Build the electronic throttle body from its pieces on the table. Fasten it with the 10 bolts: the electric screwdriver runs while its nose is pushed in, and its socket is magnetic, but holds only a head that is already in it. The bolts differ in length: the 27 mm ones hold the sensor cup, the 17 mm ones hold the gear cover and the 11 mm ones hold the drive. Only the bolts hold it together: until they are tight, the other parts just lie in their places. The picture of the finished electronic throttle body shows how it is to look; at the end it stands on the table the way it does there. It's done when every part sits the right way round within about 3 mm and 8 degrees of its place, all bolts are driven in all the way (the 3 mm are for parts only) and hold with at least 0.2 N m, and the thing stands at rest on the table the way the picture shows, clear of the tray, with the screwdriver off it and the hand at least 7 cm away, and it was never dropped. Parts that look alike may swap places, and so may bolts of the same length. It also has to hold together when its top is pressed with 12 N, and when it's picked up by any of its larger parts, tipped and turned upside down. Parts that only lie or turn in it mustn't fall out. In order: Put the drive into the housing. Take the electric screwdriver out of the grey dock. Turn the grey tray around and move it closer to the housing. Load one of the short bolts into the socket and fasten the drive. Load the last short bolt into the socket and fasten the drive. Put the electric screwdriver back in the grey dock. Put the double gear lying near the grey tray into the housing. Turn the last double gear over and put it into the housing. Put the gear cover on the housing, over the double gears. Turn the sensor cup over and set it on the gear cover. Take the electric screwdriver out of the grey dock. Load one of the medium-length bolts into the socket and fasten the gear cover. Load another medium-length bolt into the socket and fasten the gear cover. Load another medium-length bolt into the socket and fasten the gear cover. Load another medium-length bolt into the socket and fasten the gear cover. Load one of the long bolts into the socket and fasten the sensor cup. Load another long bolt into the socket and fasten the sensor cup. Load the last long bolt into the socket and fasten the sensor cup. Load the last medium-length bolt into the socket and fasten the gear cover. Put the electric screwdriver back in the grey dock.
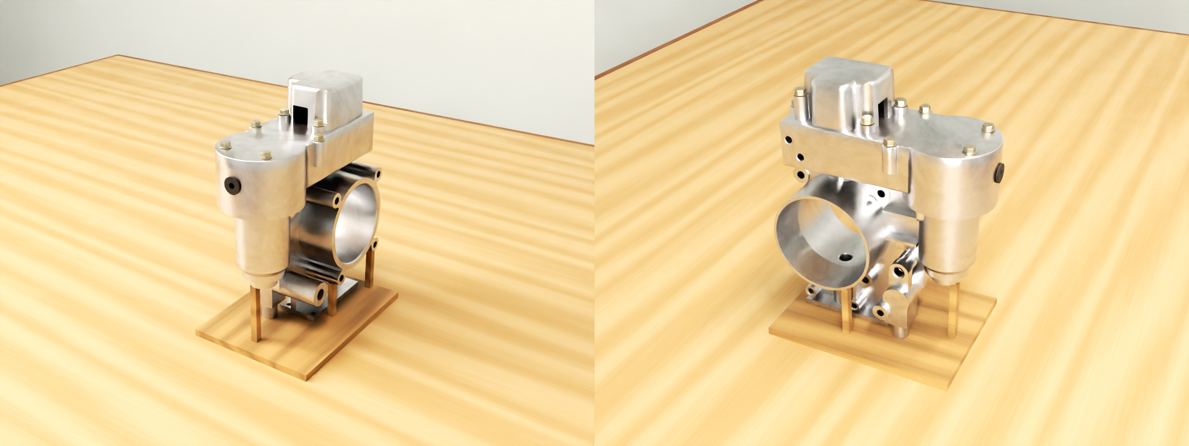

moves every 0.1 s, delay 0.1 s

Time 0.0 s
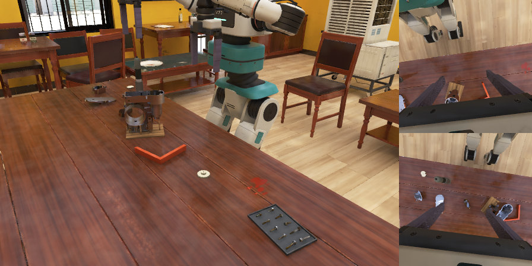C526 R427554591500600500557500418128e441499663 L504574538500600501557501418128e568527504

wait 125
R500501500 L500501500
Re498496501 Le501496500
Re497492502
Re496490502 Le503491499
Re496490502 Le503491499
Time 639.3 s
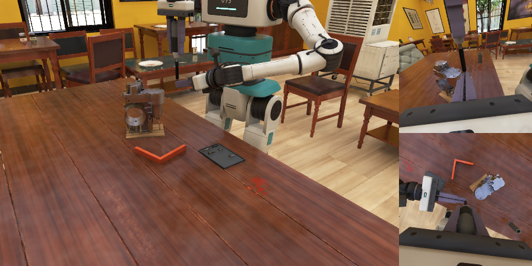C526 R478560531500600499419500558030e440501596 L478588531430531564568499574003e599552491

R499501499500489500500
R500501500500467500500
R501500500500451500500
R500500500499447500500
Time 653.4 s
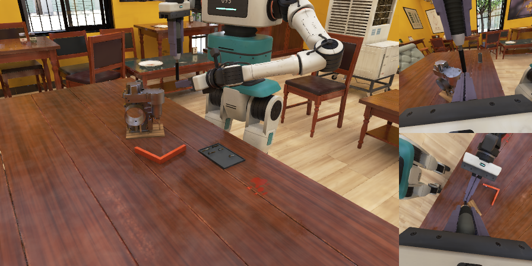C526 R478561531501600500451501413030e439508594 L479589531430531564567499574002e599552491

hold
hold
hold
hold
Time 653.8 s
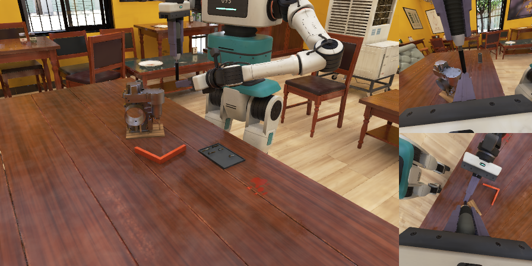C526 R478561531501600500451501413030e439508594 L478589531430531564568499574000e599552491

hold
hold
hold
hold
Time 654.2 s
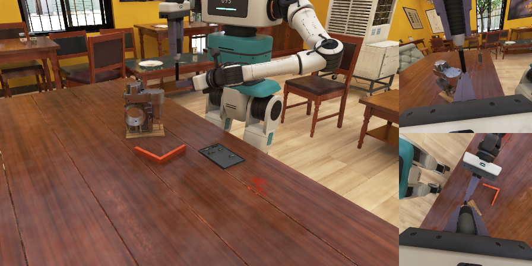C526 R478561531501600500451501413030e439508594 L479589531430531564568499574000e599552491

hold
hold
hold
hold
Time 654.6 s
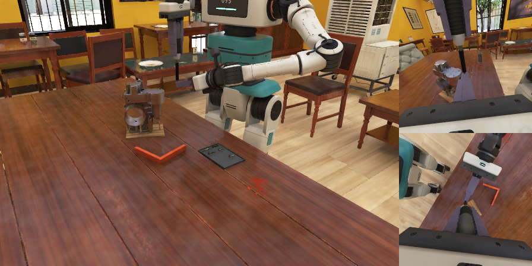C526 R478561531501600500451501413030e439508594 L479589531430531564568499574000e599552491

hold
hold
hold
R501499500
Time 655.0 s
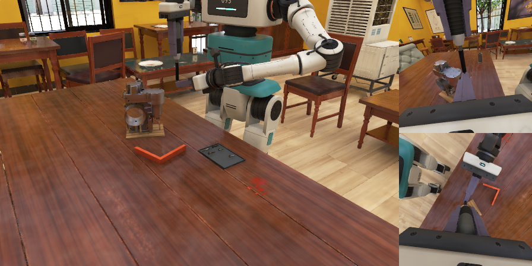C526 R478561531501600501451501413030e439508594 L479589531430531564568499574000e599552491

R501498500
hold
hold
hold
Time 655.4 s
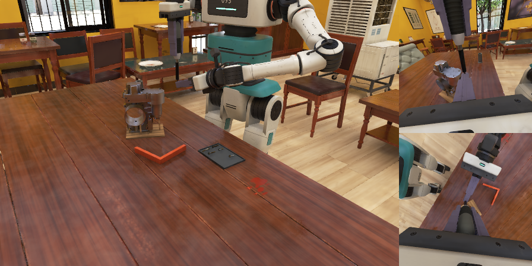C526 R478561531501600500451501413030e440508594 L479589531430531564567499574000e599552491

hold
hold
hold
hold
hold
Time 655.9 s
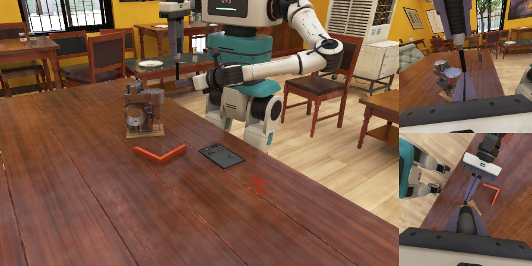C526 R478561531501600500451501413030e440508594 L479589531430531564567499574002e599552491

hold
hold
hold
hold
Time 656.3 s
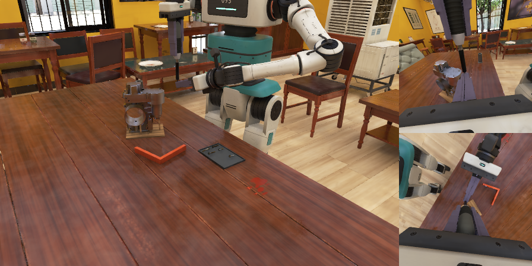C526 R478561531501600501451501413030e440508594 L479589531430531564567499574000e599552491

hold
R500500500
R500499500
hold
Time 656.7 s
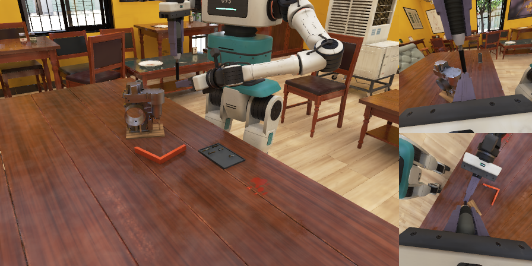C526 R479561531501600500451500413030e440508594 L479589531430531564567499574000e599552491

hold
R500499500500501500500
hold
hold
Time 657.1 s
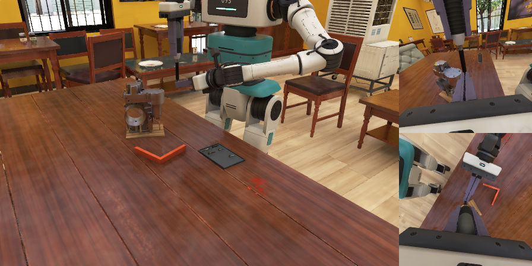C526 R478561531501600500451501413030e439508594 L478589531430531564567499574002e599552491

hold
hold
hold
R500498500
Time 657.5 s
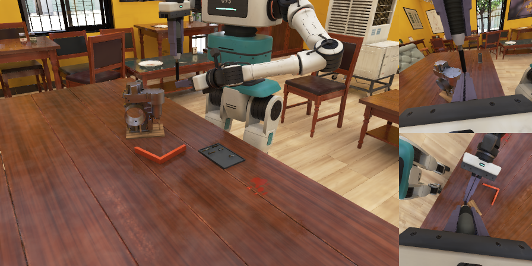C526 R478561531501600500450501413030e439508594 L479589531430531564567499574002e599552491

R500494500
R498488500500501500500
R493483500500505500500
R484485499500511500500
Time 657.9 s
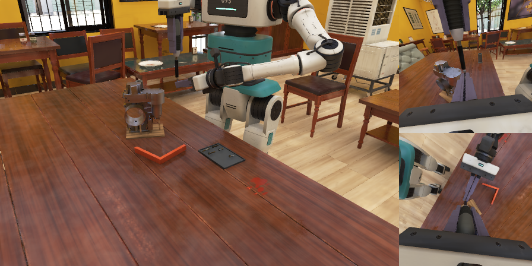C526 R478557531501600500449501414030e440506594 L479589531430531564567499574002e599552491

R472490498500518500500
R463495497500525500500 L503500498
R458497496500530500500 L508498492499500500500
R456499497500531501500 L514500486494501501500
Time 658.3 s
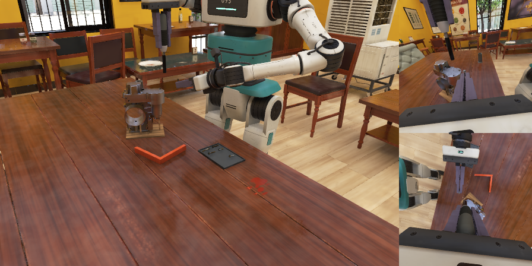C526 R464554530502600500425501434030e437504598 L480589530430531564567499574003e599552491

R455500498500532501500 L517508481485504502500
R454500497499532501500 L517516479477507503500
R453501497499532501500 L517522477471509503500
R456501497500530500500 L517524476469511503500
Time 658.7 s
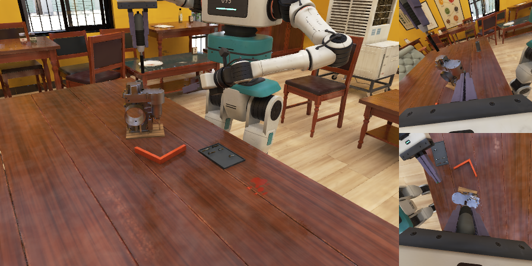C526 R444554529501600499402501478030e435504602 L487593522433545559572521566003e604548490

R461500497500528500500 L518525475469513502500
R470499498500522501500 L518525475470514501500
R480498499500515501500 L518524474470516500500
R489498499500508501500 L518524473471517498500e497489496
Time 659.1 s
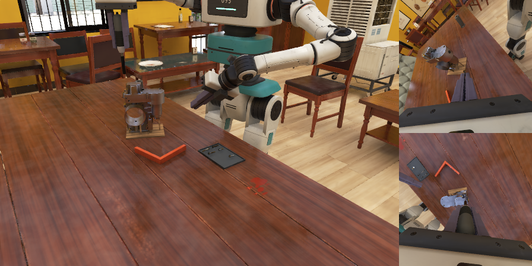C526 R428555529501600499401501517030e434504602 L494604510441567546581549533003e606544489

R496498500499503501500 L518524474472518497500
R500499500 L518523474473520496500
L518523474474521495500
L518522473475521494500
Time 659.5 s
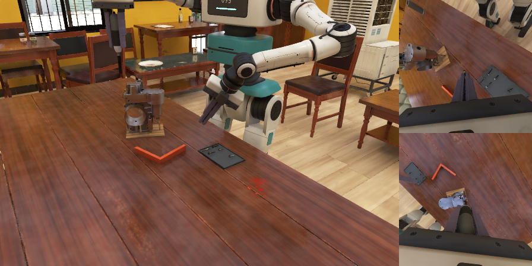C526 R426554529500600498402500522030e434504602 L502615498455585528585550486003e605540488

L519521474476522492500
L518519475478523491500
L518520476479524490500
L517521476480523489500
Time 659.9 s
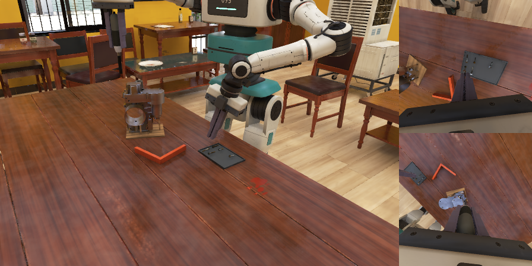C526 R427554529500600498402501521030e434504602 L510624487472596509577528442003e601539487

L516520478483521488500
L513519483488517490500
L507518490493509495500
L503515497
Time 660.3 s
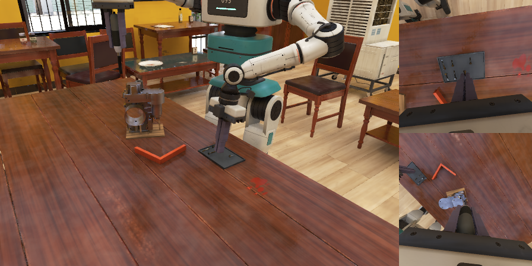C526 R427554529500600499402501521030e434504602 L516633478487599493558502419003e596540486

L501510500
L500506501500500500514
L499503500500500500510
hold
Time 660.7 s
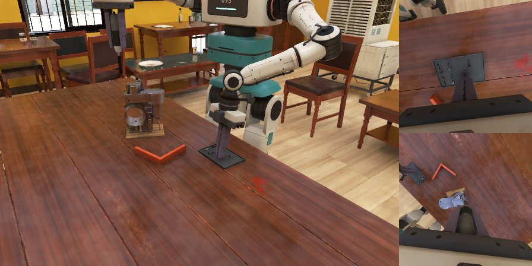C526 R427554529500600499402501521030e434504602 L516637478487599492557500418003e594542486

hold
hold
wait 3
L501498500
L501495500
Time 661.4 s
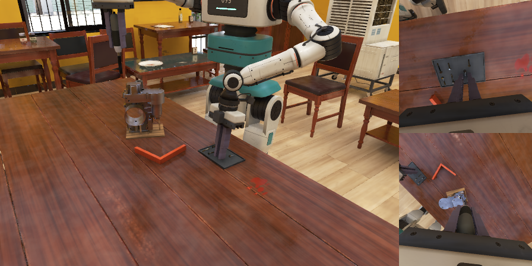C526 R427554529500600499402501521030e434504602 L516637478487599492557500418013e594542486

L500492500
L499489500
L499489500
L500492500
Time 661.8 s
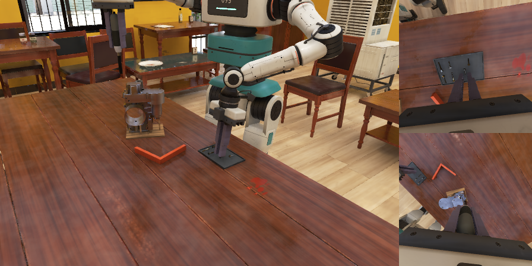C526 R427554529500600499402501521030e434504602 L516634478487599491558500418013e595541486

L499496500
hold
hold
hold
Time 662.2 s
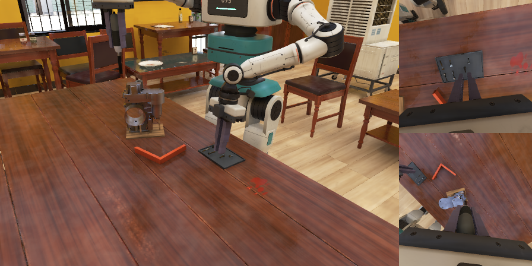C526 R427554529500600499402501521030e434504602 L516632478487599492558500418013e595540486

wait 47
L501499500500499500500
L501498500501496500500
L501497500502491500500e499496499
L503496501503483500500
L504495502504476500500
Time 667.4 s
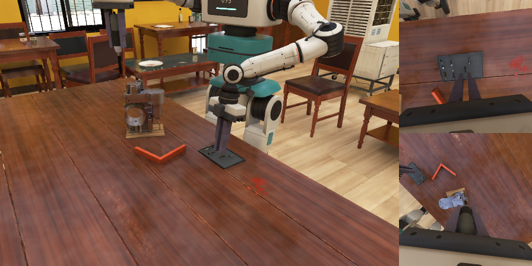C526 R427554529500600499402501521030e434504602 L516631478488599492563502422013e595539486

L505496502505471500500
L506497502505469500500
L506499502504468499500
L505500501504467499500
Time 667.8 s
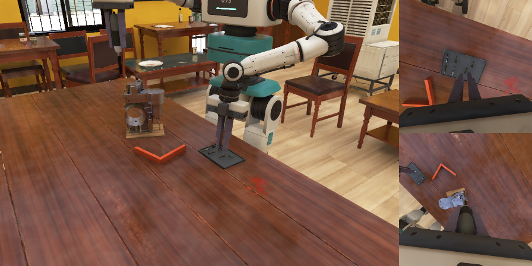C526 R427554529500600499402501521030e434504602 L518629478491599494589506455013e596539486

L504500501504467499500
L505500502504468499500
L504500502503468499500
L505500502503467498500
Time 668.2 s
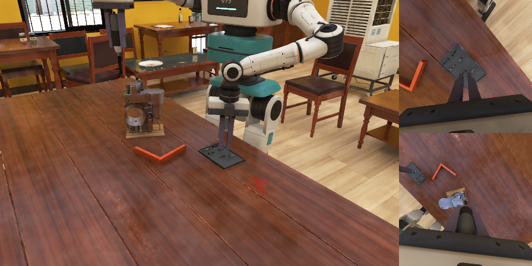C526 R427554529500600499402501521030e434504602 L520629479495600497600505505013e595541486

L504500502503467498500
L504500501502468498500
L505500501502468497500
L505500501502467497500e497499499
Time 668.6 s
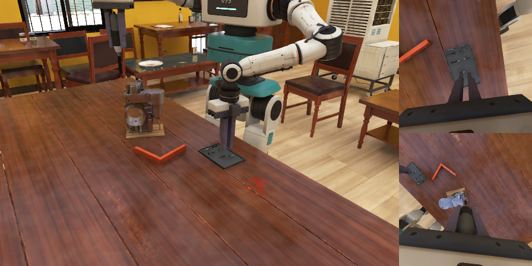C526 R427554529500600499402501521030e434504602 L522629480499600500585501552013e595542486

L505500502501467497500
L505500502500467497500
L505500502500468497500
L505500501500468496500
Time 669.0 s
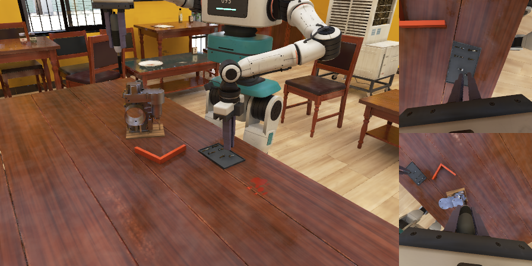C526 R427554529500600499402501521030e434504602 L525629481504600502549496587013e594543486

L505499502500467496500
R500499500 L505499502499467496500
L505500501499468496500
L504502501499468496500
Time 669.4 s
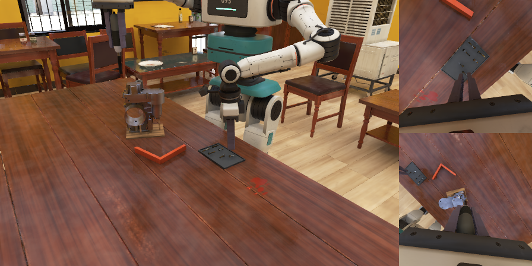C526 R427554528500600499402501521030e434504602 L527629481508600505500495600013e593544487

L505504501499470495500
L504506501499474496500
L502505501499481497500
L501503501499489498500
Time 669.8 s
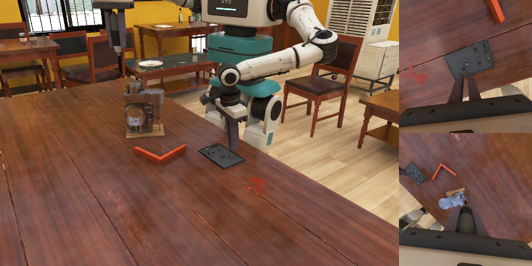C526 R427554528500600499402501521030e434504602 L528631482512599508456498590013e592546487

L501501501499495499500
hold
hold
hold
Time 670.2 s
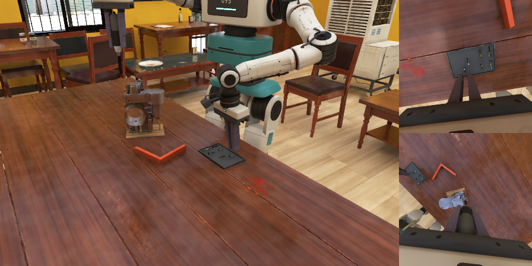C526 R427554528500600499402501521030e434504602 L529631482513599508447500585013e592546487

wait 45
L500502500
L500504500
L501507500
L502510500500499500500
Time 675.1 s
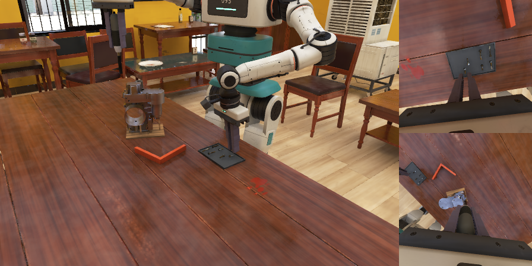C526 R427554528500600499402501521030e434504602 L529633482513599508447500585013e592546487

L501510500
L500508500
L500506500
L500504500
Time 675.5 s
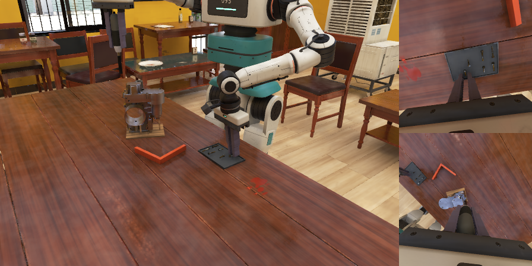C526 R427554528500600499402501521030e434504602 L529637482513599509446500584013e591548488

L500502500
L500501500
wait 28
L500500500500500500487
L500501500
L500502500
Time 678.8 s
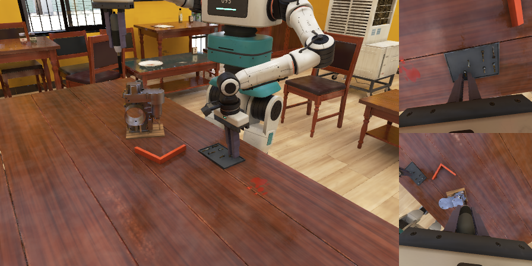C526 R427554528500600499402501521030e434504602 L529638482513599508446500584013e591549488

L500502500
hold
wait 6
L501501500
R502499500 L501498500
